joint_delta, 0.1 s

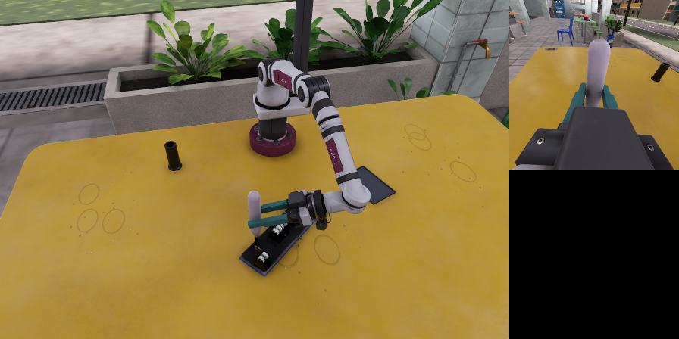R joints -8 67 58 -104 117 91, 480 -153 165, -20 -93 -30, -98 21 -1, 29. Camera 1053 -237 860, -73 11 -68, 18 98 -2

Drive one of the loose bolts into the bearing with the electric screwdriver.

R500494508503498503471
